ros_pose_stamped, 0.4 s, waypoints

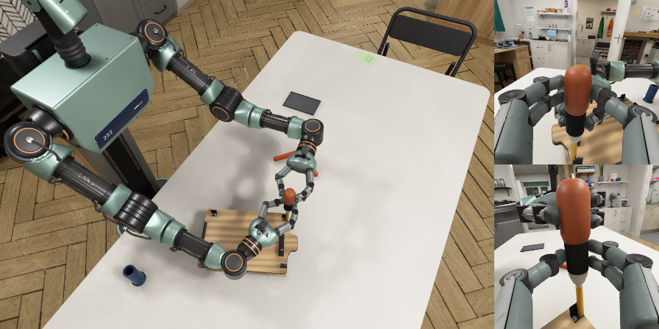R 672 44 202, 20 98 3, 98 -19 -1, 22, tips 0 -20 144, 12 20 146, -12 20 146. L 673 57 252, 15 -99 -4, -99 -15 0, 27, tips 0 24 145, 12 -21 145, -12 -21 146. Base. Camera 831 -374 1088, -32 46 -83, 86 51 -5
right_pose: {position: {x: 0.6719, y: 0.0444, z: 0.2023}, orientation: {x: -0.542, y: -0.439, z: -0.551, w: 0.459}}
right_gripper: {position: 0.0224}
right_thumb: {thumb_x: 0.0000, thumb_y: -0.0196, thumb_z: 0.1445}
right_index: {index_x: 0.0115, index_y: 0.0198, index_z: 0.1462}
right_middle: {middle_x: -0.0115, middle_y: 0.0200, middle_z: 0.1461}
left_pose: {position: {x: 0.6734, y: 0.0565, z: 0.2525}, orientation: {x: 0.546, y: -0.471, z: 0.527, w: 0.450}}
left_gripper: {position: 0.0274}
left_thumb: {thumb_x: 0.0000, thumb_y: 0.0235, thumb_z: 0.1448}
left_index: {index_x: 0.0115, index_y: -0.0209, index_z: 0.1455}
left_middle: {middle_x: -0.0115, middle_y: -0.0209, middle_z: 0.1459}
base: {forward: 0.0000, left: 0.0000, turn_left: 0.000}

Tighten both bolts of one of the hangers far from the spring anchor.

right_pose: {position: {x: 0.6737, y: 0.0442, z: 0.2044}, orientation: {x: -0.545, y: -0.438, z: -0.548, w: 0.459}}
right_gripper: {position: 0.0080}
right_thumb: {thumb_x: 0.0000, thumb_y: 0.0114, thumb_z: 0.1294}
right_index: {index_x: 0.0115, index_y: -0.0066, index_z: 0.1341}
right_middle: {middle_x: -0.0115, middle_y: -0.0060, middle_z: 0.1348}
left_pose: {position: {x: 0.6749, y: 0.0571, z: 0.2549}, orientation: {x: 0.547, y: -0.471, z: 0.525, w: 0.451}}
left_gripper: {position: 0.0124}
left_thumb: {thumb_x: 0.0000, thumb_y: -0.0089, thumb_z: 0.1286}
left_index: {index_x: 0.0115, index_y: 0.0044, index_z: 0.1353}
left_middle: {middle_x: -0.0115, middle_y: 0.0054, middle_z: 0.1357}
